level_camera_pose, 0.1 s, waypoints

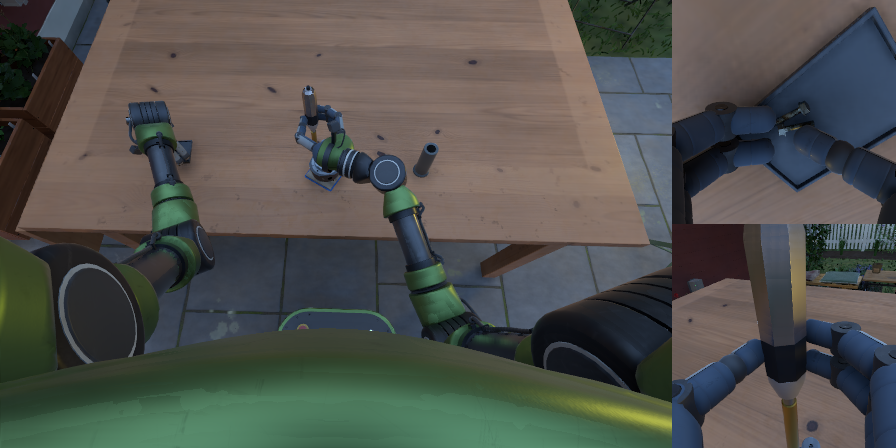R -53 601 494, -43 12 89, 90 -3 44, 22, tips 0 -20 144, 12 20 146, -12 20 145. L -467 815 532, 1 100 0, -73 0 68, 11, tips 0 15 129, 12 -14 131, -12 -13 130. Base. Camera 825, 0 93 36, 100 0 0
R487650374457512589590497544022t500500500i500500500m500500500 L383704383501600500427500568011t500500500i500500500m500500500 B500500500

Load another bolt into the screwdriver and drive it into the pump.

R487650374457512589590497544008t500524489i500479492m500481492 L383705383501600500427500569011
